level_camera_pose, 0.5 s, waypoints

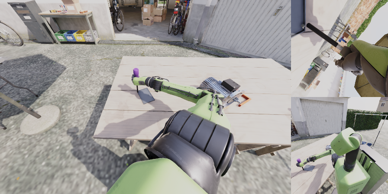R -77 463 599, -33 9 94, -93 12 -34, 0, tips 24 61 119, 16 60 124, 6 38 71, -9 34 64. Base. Head -48 50. Camera 596, 0 77 64, 100 0 0
R481616400467509594407512466000t500500500i500500500m500500500r500500500 B500500500 E500500

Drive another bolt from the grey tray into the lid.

R481613400464510593408512463000t487524483i506473486m500500497r500502495
